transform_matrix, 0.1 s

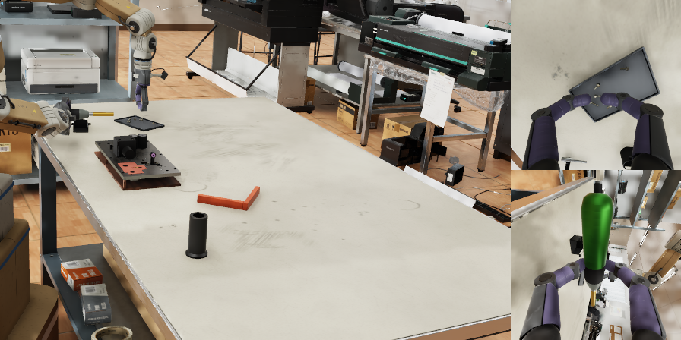R 298 124 852, -6 99 -15, -5 15 99, 21, tips 0 -21 145, 0 17 145. L 471 425 799, -1 1 -100, 38 -93 -1, 13, tips 0 15 130, 0 -15 131. Base. Camera 833 -2004 1457, 2 94 -33, 100 1 8
right matrix: -0.997 -0.047 -0.064 0.298 -0.070 0.150 0.986 0.124 -0.037 0.988 -0.153 0.852; gripper: 0.021; thumb: 0.000 -0.021 0.145; index: 0.000 0.017 0.145
left matrix: 0.926 0.378 -0.011 0.471 0.378 -0.926 0.006 0.425 -0.007 -0.010 -1.000 0.799; gripper: 0.013; thumb: 0.000 0.015 0.130; index: 0.000 -0.015 0.131
base: 0.000 0.000 0.000

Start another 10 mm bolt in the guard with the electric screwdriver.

right matrix: -0.997 -0.047 -0.064 0.298 -0.070 0.149 0.986 0.124 -0.037 0.988 -0.152 0.852; gripper: 0.006; thumb: 0.000 0.006 0.132; index: 0.000 -0.018 0.126
left matrix: 0.925 0.381 -0.010 0.471 0.381 -0.925 0.007 0.425 -0.006 -0.010 -1.000 0.799; gripper: 0.012
